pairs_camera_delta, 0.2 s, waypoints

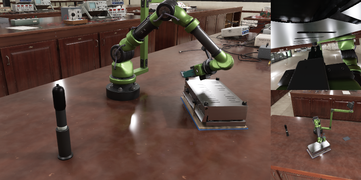R 244 -74 1202, -53 18 83, -80 21 -56, 6. Camera 479, 0 -94 -35

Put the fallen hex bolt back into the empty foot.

position x=+2 y=+1 z=-1 rotation rx=+2.5 ry=-0.7 rz=+1.9 grip=-6
